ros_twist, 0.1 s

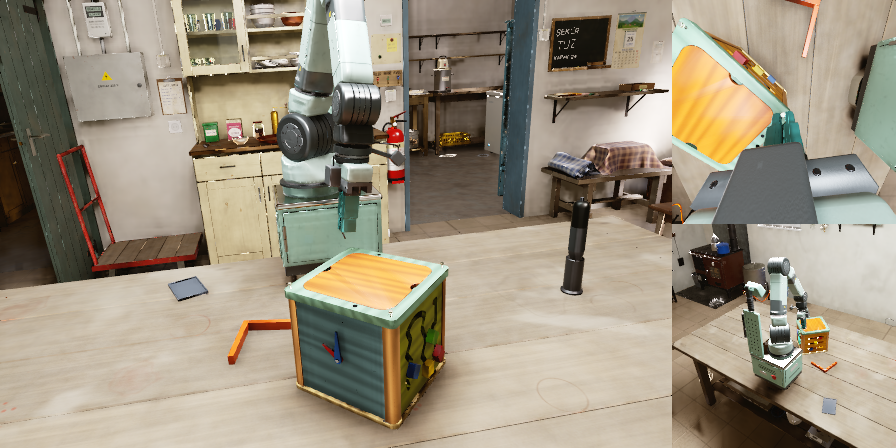R 315 0 248, 0 -13 -99, -98 -18 2, 6. Camera 1130 -139 536, -94 14 -33, 16 98 -6

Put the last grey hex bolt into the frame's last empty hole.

twist: {linear: {x: -0.001, y: 0.020, z: -0.020}, angular: {x: 0.05, y: -0.07, z: -0.02}}
gripper: {position: 0.000}
